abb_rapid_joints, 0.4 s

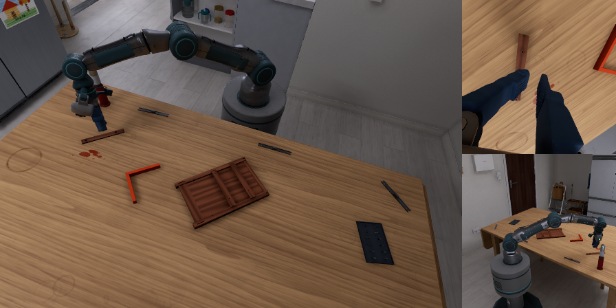R joints 49 57 45 15 80 -2, 563 -507 80, 17 21 -96, 74 62 26, 19. Torso joints 11. Base. Camera 1112 147 887, -60 -13 -79, -31 95 9
MoveAbsJ [48.7,57.3,44.9,15.4,80.1,-2.4], vmax, fine, tool0;
g_MoveTo 19.0;
Set_torso [11.1];
Set_base [0.0,0.0,0.0];

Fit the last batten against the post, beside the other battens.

MoveAbsJ [50.6,64.0,37.0,15.8,81.1,-9.1], vmax, fine, tool0;
